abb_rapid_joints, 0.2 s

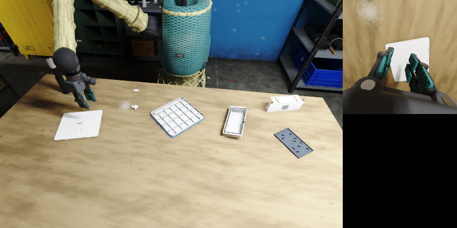R joints 147 37 18 97 -45 -65 -58, 747 -391 136, -3 1 -100, 98 -20 -4, 41. Torso joints 431. Base. Camera 1338 110 750, -67 -10 -73, -14 99 -1
MoveAbsJ [146.9,36.9,18.2,96.6,-44.8,-65.5,-58.2], vmax, fine, tool0;
g_MoveTo 41.0;
Set_torso [430.9];
Set_base [0.0,0.0,0.0];

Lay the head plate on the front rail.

MoveAbsJ [144.3,38.9,19.2,94.6,-47.6,-65.2,-67.8], vmax, fine, tool0;
